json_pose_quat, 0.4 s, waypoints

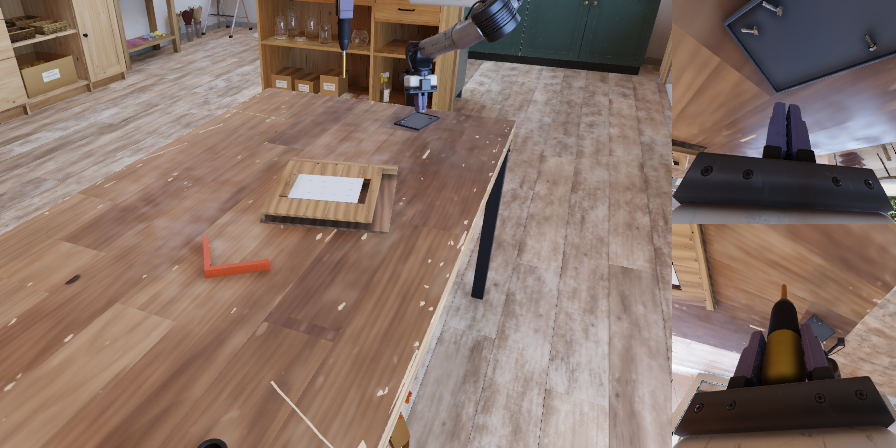R 428 -243 381, 1 0 -100, -85 -53 -1, 36. L 250 -40 70, 21 13 -97, -59 81 -2, 3. Base. Camera 1952 327 650, -80 -31 -51, -36 93 0
{"right": {"position": [0.428, -0.243, 0.381], "rotation": [0.001, -0.875, 0.483, -0.004], "gripper": 0.036}, "left": {"position": [0.250, -0.040, 0.070], "rotation": [0.123, -0.307, 0.943, 0.031], "gripper": 0.003}, "base": [0.000, 0.000, 0.000]}

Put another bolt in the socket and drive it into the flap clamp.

{"right": {"position": [0.428, -0.243, 0.382], "gripper": 0.000}, "left": {"position": [0.326, -0.073, 0.093], "rotation": [0.351, -0.097, 0.931, 0.027], "gripper": 0.005}}
